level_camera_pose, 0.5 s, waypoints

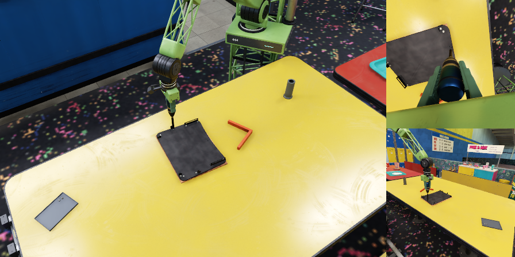R -131 1057 1101, 0 100 0, -44 0 90, 36. Base. Camera 1971, -2 73 68, 100 3 0
R467764525500600500456500590036 B500500500

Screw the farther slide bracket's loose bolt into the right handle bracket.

R468764525500600500456500590026
